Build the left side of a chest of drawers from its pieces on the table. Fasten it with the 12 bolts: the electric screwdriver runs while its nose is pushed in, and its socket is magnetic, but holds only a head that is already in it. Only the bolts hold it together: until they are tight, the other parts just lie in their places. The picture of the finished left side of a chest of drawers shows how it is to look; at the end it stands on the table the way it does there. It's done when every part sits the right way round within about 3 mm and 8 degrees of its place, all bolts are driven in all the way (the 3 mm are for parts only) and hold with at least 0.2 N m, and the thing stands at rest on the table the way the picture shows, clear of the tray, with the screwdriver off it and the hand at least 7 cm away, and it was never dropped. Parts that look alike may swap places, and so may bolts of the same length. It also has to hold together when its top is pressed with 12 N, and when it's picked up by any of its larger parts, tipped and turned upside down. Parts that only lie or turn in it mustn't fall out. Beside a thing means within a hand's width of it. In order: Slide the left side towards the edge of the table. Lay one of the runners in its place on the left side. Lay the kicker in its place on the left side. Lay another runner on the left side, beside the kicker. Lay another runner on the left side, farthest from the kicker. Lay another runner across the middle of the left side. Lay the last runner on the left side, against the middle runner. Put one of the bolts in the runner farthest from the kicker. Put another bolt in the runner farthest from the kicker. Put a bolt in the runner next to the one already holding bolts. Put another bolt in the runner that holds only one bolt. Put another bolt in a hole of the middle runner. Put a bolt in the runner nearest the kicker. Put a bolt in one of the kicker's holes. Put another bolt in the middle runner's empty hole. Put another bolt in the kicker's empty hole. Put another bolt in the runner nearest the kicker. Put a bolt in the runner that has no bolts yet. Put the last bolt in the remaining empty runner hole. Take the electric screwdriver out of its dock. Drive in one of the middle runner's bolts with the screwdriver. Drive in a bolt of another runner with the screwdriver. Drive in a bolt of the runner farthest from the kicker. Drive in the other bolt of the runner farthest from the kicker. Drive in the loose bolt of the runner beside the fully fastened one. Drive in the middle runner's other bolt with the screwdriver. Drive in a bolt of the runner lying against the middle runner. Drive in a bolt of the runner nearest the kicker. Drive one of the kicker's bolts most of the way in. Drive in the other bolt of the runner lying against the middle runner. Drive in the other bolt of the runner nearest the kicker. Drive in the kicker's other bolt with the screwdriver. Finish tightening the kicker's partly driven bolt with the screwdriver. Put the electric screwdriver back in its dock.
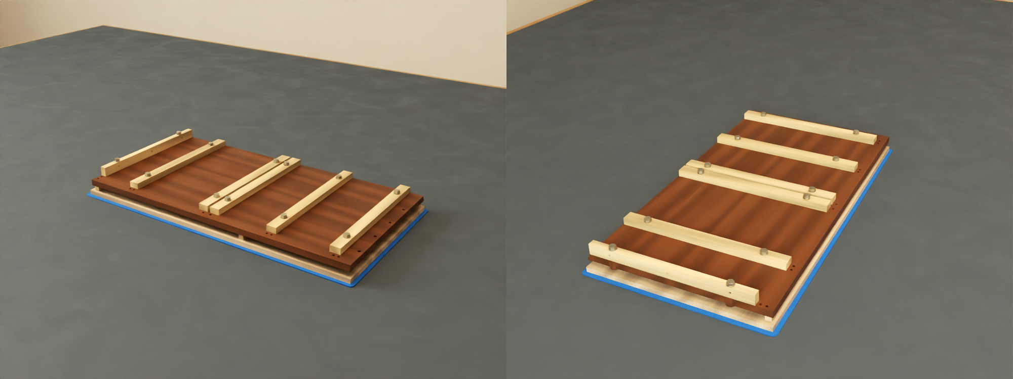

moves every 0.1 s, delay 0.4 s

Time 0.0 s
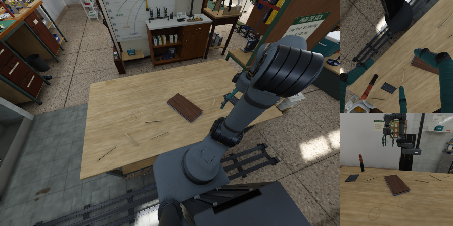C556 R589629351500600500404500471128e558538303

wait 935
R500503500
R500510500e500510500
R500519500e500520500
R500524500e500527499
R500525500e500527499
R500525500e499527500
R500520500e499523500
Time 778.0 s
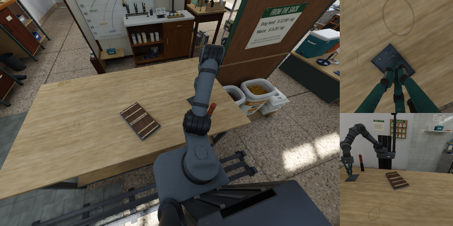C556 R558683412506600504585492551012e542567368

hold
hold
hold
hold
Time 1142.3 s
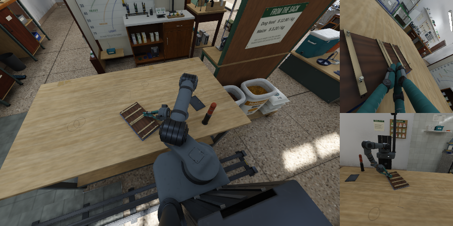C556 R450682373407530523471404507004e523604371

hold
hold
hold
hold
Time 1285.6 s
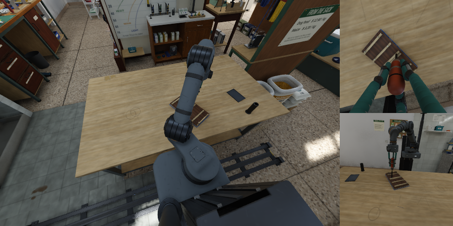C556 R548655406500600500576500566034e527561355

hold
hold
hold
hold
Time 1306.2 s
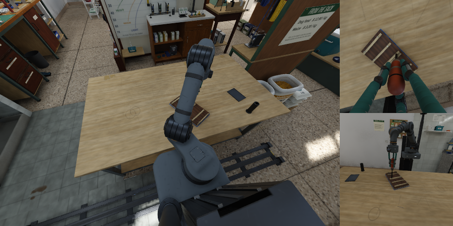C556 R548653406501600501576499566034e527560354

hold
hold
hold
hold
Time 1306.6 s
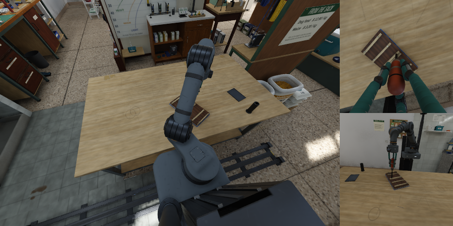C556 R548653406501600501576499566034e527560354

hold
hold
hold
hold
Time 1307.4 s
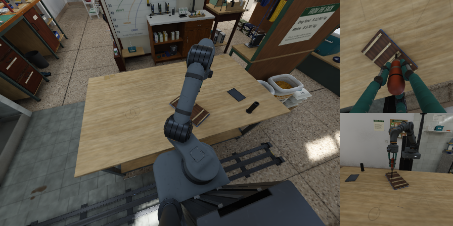C556 R548653406501600501576499566034e527560354

hold
hold
hold
hold
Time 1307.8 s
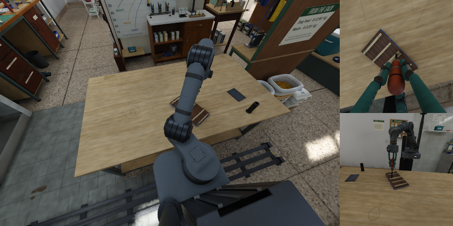C556 R548653406501600501576499566034e527560354

hold
hold
hold
hold
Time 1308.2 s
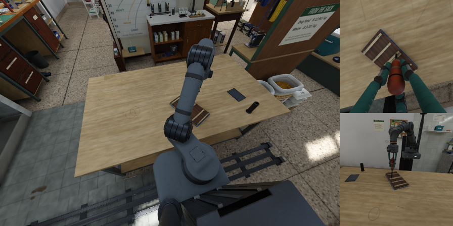C556 R548653406501600501576499566034e527560354

hold
hold
hold
hold
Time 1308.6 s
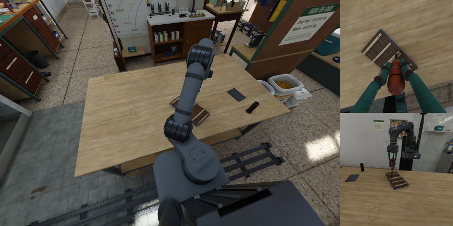C556 R548653406501600501576499566034e527560354

hold
hold
hold
hold
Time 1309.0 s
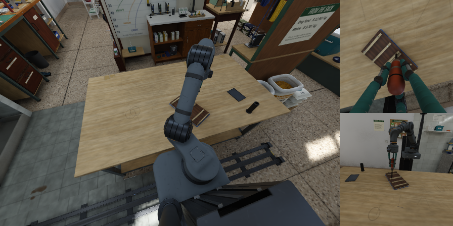C556 R548653406501600501576499566034e527560354

hold
hold
hold
hold
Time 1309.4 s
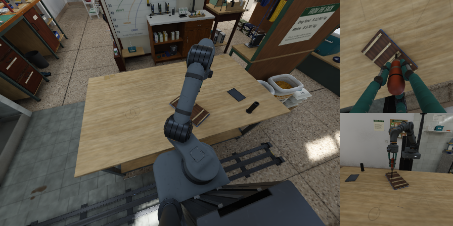C556 R548653406501600501576499566034e527560354

hold
hold
hold
hold
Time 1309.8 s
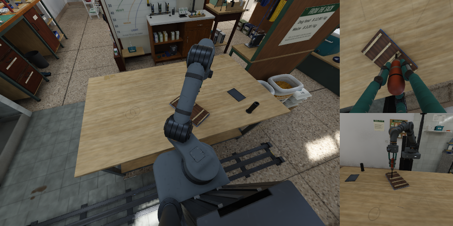C556 R548653406501600501576499566034e527560354

hold
hold
hold
hold
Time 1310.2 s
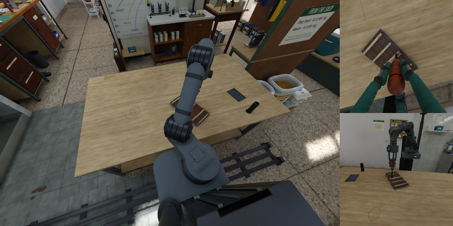C556 R548653406501600501576499566034e527560354

hold
hold
hold
hold
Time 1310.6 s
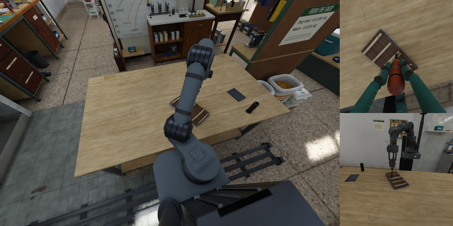C556 R548653406501600501576499566034e527560354

hold
hold
hold
hold
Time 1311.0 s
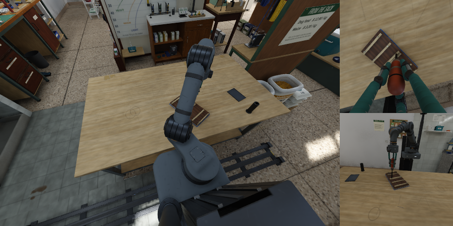C556 R548653406501600501576499566034e527560354

hold
hold
hold
hold
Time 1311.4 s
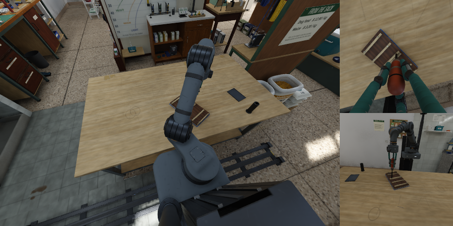C556 R548653406501600501576499566034e527560354

hold
R499500499
hold
R499500498
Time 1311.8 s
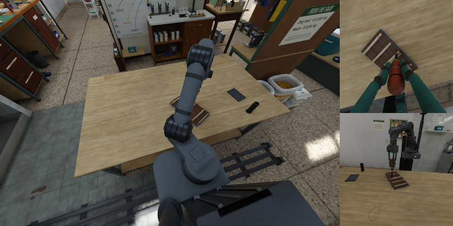C556 R548653406501600501576499566034e527560354

hold
hold
hold
R500498501
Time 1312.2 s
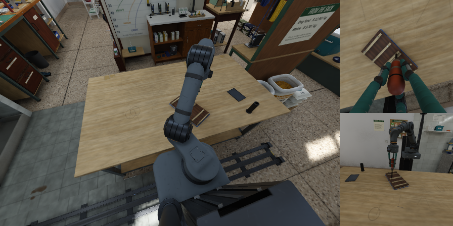C556 R548653406501600501576499566034e526560354

hold
hold
hold
hold
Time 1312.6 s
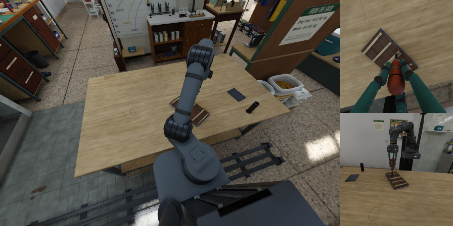C556 R548654405500600500576500566034e527560354

hold
hold
hold
hold
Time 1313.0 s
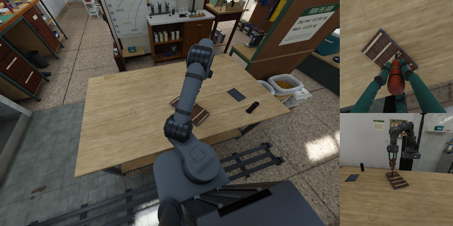C556 R548654406500600500576500566034e527560354

hold
hold
hold
hold
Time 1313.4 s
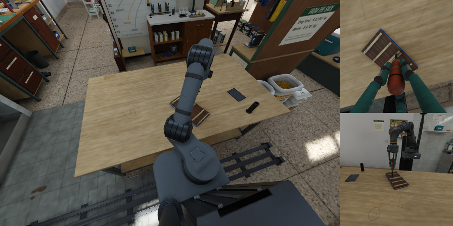C556 R548654406500600500576500566033e527560354

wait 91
R501499500
hold
hold
hold
hold
hold
hold
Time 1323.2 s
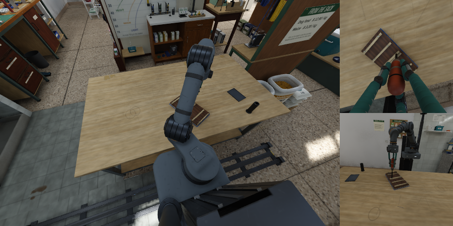C556 R548654406500600500576500566033e527560354

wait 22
R500502500
R500506500
R500508500
R500508500
hold
R500505500
hold
hold
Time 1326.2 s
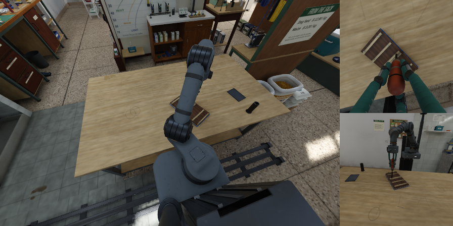C556 R548655406500600500576499565033e527561355

hold
hold
R500505500
hold
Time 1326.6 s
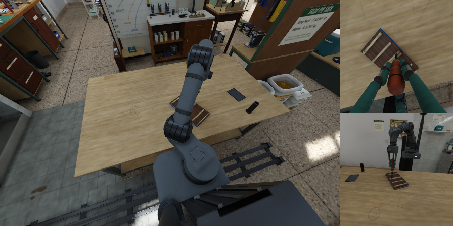C556 R548655406500600500576499566033e527561355

hold
R500505500
hold
R500505500
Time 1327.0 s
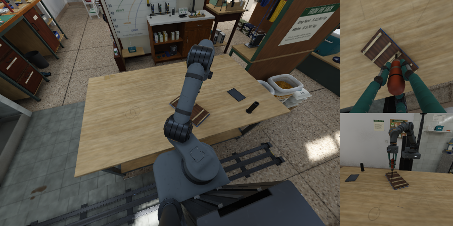C556 R548655406500600500576500566033e527561355

R500506500
hold
R500505500
hold
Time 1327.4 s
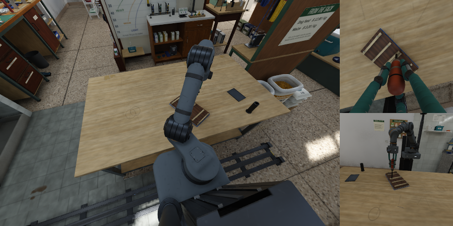C556 R548655406500600500576500566033e527561355

hold
R500505500
hold
hold
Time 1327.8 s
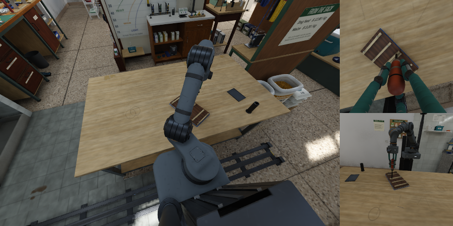C556 R548655406500600500576500566033e527561355

R500506500
hold
R500505500
hold
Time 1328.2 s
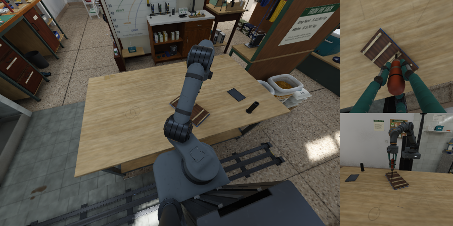C556 R548655406500600500576500566033e527561355

hold
R500505500
hold
R500506500
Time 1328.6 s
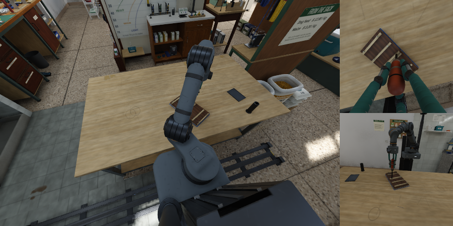C556 R548656406500600500576500566033e527561355

hold
R500505500
hold
hold
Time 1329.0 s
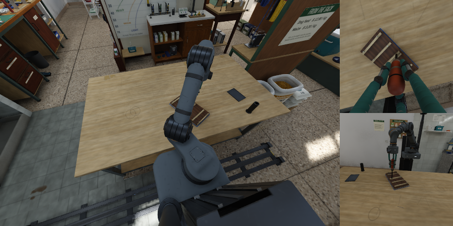C556 R548656406500600500576500566033e527561355

R500505500
hold
R500506500
hold
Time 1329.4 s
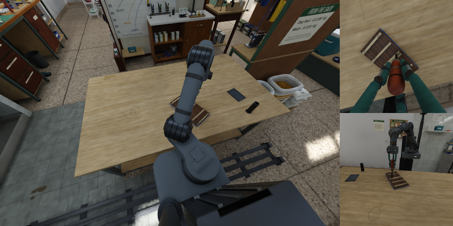C556 R548656406500600500576500566033e527561355

R500505500
hold
hold
hold
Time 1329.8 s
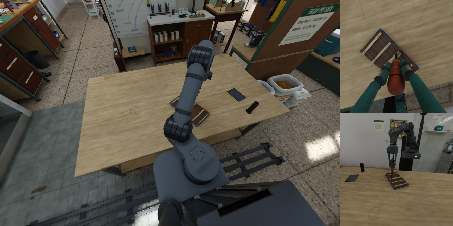C556 R548656406500600500576500566033e527561355

hold
hold
R500505500
hold
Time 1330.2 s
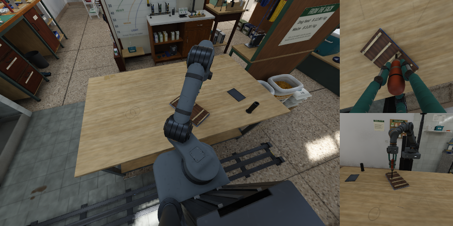C556 R548656406500600500576500566033e527561355

hold
R500505500
hold
hold
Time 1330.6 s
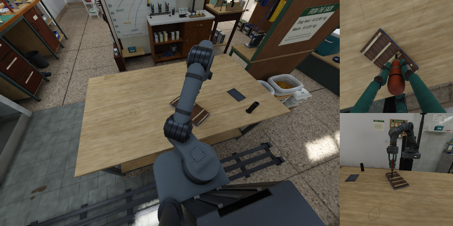C556 R548656406500600500576500566033e527561355

hold
R500505500
hold
hold
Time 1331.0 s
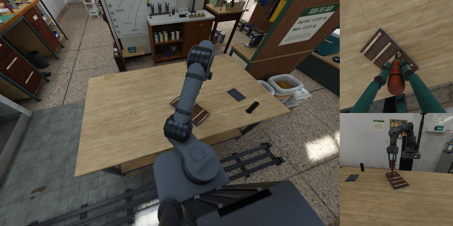C556 R548656406500600500576500566033e527561355

hold
R500505500
hold
hold
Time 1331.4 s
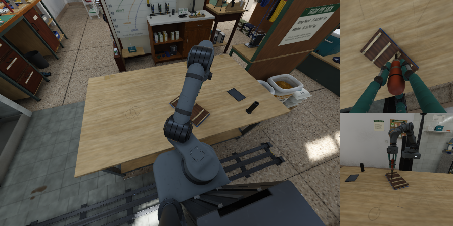C556 R548656406500600500576500566033e527562355

hold
hold
hold
hold
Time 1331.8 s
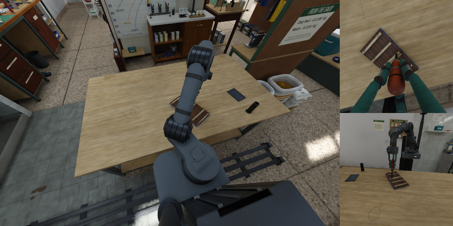C556 R548657406500600500575500566033e527562355

hold
hold
hold
hold
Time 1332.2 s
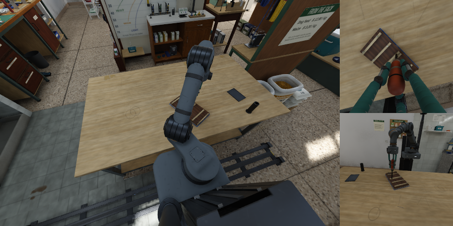C556 R548657406500600500576500566033e527562355

Re510486505
hold
R501505500
hold
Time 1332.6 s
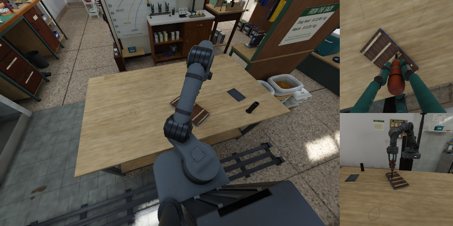C556 R548657406500600500576500566033e527562355

hold
hold
hold
hold
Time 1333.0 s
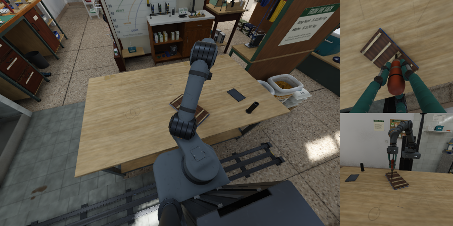C556 R548657406500600500576500565033e529558356

hold
hold
hold
hold
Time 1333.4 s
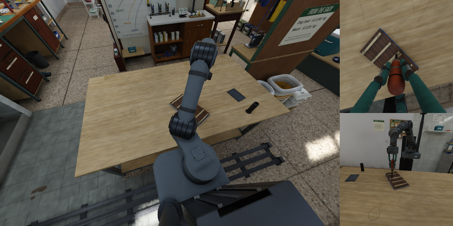C556 R548657406500600500576500565033e530558356

hold
hold
hold
hold
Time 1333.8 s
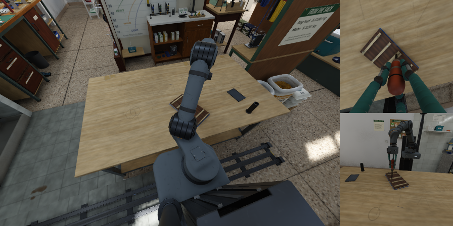C556 R548657406500600500576499565033e530558356

hold
hold
hold
hold
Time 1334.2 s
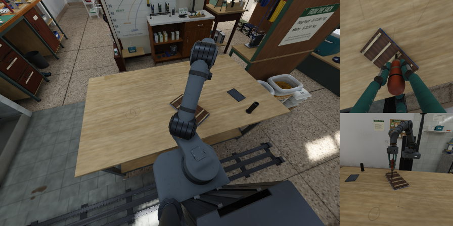C556 R548657406500600500576499565033e530558356

hold
hold
hold
hold
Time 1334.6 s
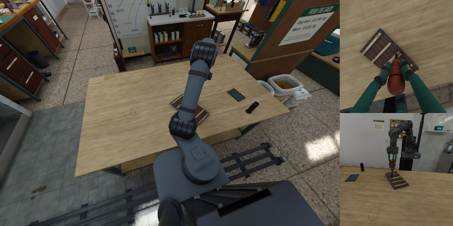C556 R548657406500600500576499565033e530558356

hold
hold
hold
hold
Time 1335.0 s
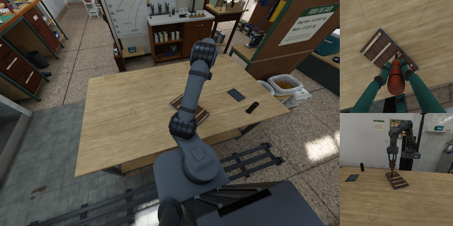C556 R548657406500600500576499565033e530558356

hold
hold
hold
hold
hold
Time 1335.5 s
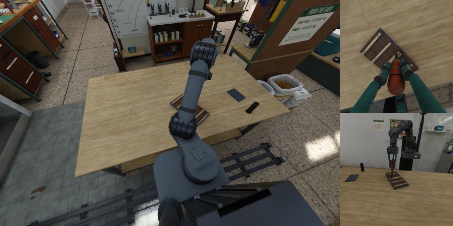C556 R548657406500600500576499565033e530558356

hold
hold
hold
hold
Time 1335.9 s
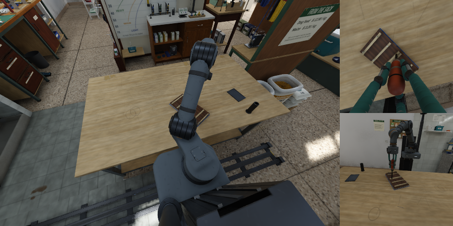C556 R548657406500600500576499565033e530558356

hold
hold
hold
hold
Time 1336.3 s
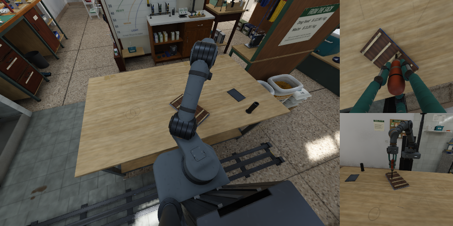C556 R548657406500600500576499565033e530558356

hold
hold
hold
hold
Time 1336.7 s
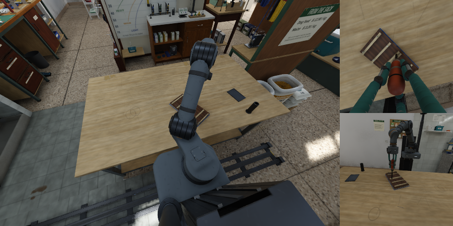C556 R548657406500600500576499565033e530558356

hold
hold
hold
hold
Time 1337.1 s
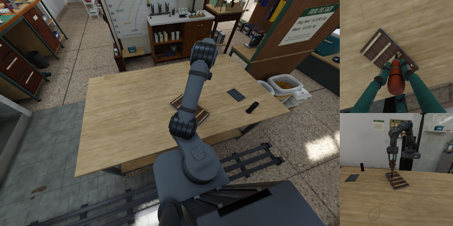C556 R548657406500600500576499565033e530558356

hold
hold
hold
hold
hold
